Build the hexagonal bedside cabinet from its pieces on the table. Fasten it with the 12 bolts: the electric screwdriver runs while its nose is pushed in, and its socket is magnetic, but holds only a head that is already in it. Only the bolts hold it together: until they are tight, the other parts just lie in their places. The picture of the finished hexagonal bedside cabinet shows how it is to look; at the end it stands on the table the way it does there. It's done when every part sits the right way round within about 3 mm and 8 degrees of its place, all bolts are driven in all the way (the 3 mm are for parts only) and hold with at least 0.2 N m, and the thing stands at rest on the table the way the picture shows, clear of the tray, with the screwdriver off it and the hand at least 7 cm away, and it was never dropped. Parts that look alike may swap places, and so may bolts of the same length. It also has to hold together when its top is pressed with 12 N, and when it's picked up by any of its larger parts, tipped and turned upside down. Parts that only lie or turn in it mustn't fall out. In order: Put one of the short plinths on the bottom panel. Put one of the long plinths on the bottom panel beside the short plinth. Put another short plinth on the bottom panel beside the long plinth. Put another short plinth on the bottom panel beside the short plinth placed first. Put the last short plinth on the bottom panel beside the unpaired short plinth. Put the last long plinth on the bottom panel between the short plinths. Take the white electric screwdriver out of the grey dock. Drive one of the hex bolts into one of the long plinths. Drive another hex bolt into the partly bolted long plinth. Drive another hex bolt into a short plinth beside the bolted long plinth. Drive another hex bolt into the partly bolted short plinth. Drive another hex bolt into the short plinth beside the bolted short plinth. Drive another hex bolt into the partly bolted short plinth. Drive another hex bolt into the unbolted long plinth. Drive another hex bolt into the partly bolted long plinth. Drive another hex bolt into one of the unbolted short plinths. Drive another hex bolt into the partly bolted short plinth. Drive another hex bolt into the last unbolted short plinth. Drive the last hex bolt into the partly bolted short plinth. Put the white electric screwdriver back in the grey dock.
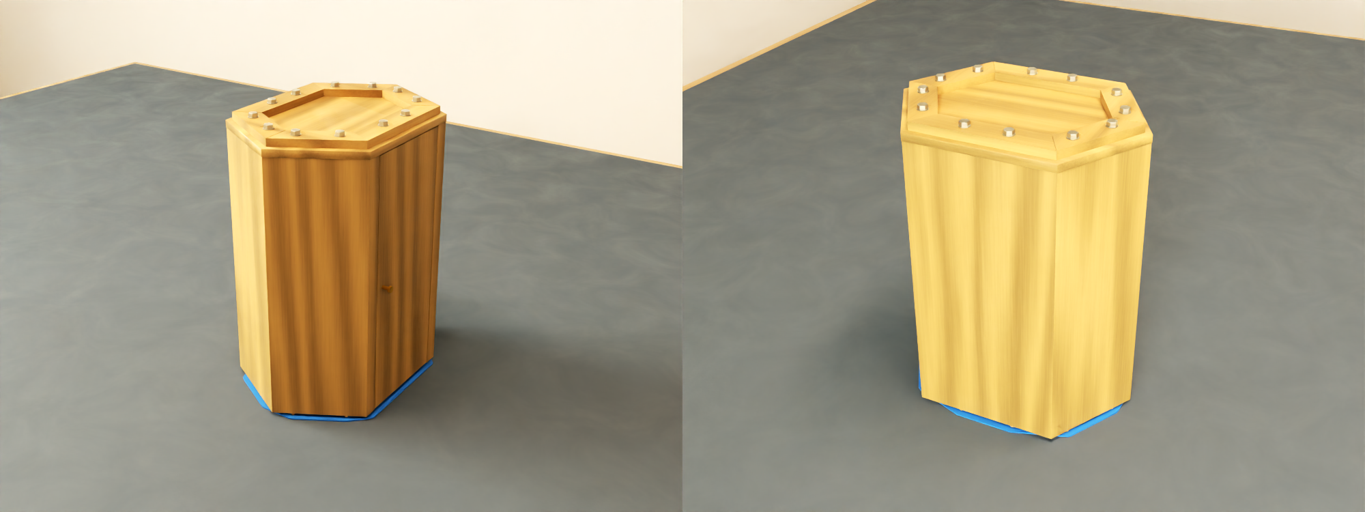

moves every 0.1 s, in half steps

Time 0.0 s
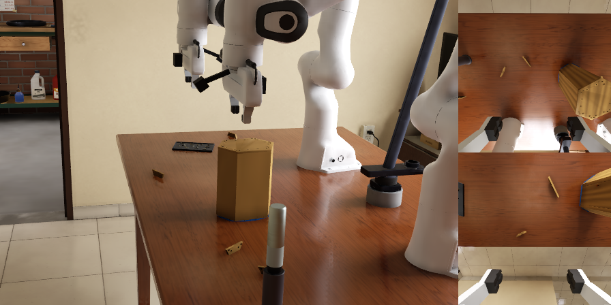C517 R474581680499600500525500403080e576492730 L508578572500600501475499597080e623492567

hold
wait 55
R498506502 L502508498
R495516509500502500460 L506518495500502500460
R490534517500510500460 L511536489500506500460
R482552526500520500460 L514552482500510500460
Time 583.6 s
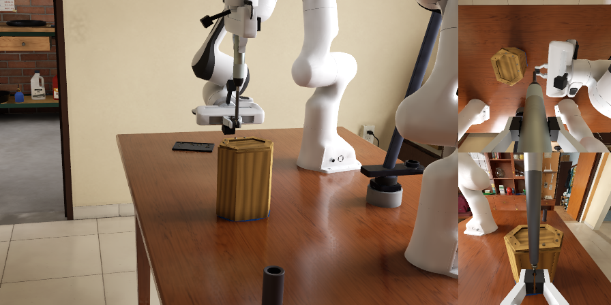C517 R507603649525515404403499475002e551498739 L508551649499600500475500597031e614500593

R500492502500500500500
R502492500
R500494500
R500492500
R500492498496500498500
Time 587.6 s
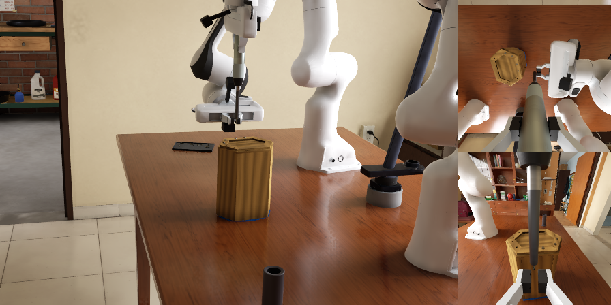C517 R507600651525509404403499475008e551498740 L508551649499600501475499597031e614500592

R486508562504496538500 L495500470
R488512561503492554500 L492500457
R490514559504488564500 L488502437
R488516560504486564500 L486504417
R488516558506482564500e529500445 L483506407
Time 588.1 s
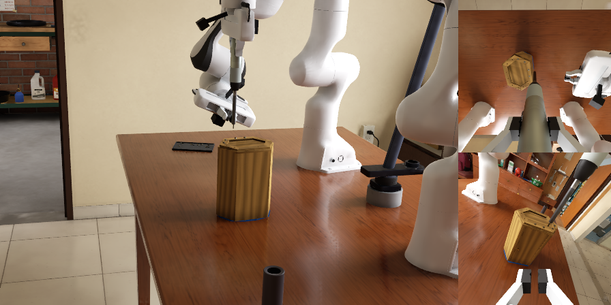C517 R503603667524523406414459468008e562494726 L505552637499600500475500597031e614496583

R486518558506482564500 L483510409
R488518558506480564500 L484508423
R492518559506476562500 L488506437
R492518559508474560500 L492504457
R492518559508472558500e508502481 L495502472
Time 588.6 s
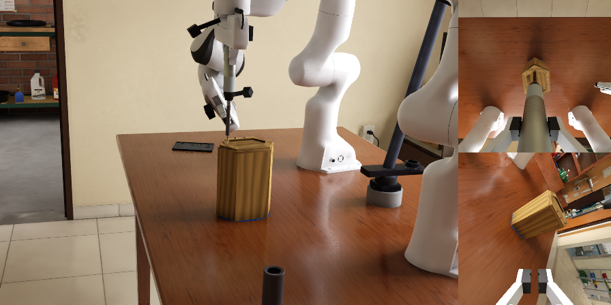C517 R501608683522542412458422453008e566495718 L501554617499600501475499597031e616495580

R490518559508470558500 L499500486
R488520560508468558500
R486520564508466556500
R486518566509464553500e496500502
R488518563509462553500
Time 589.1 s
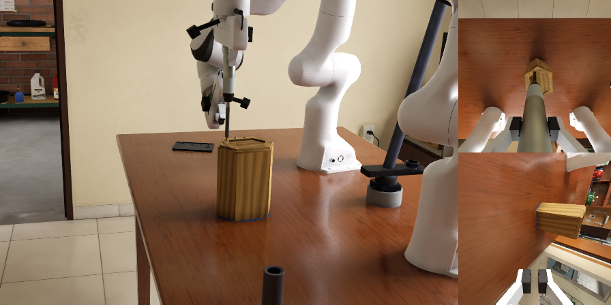C517 R497613701520560423524420444008e566495718 L501555614499600500475500597031e617495580

R490522561509460551500
R492524563509458549500
R490522563511458549500
R490520563511456547500e496500504
R492518563513454545500
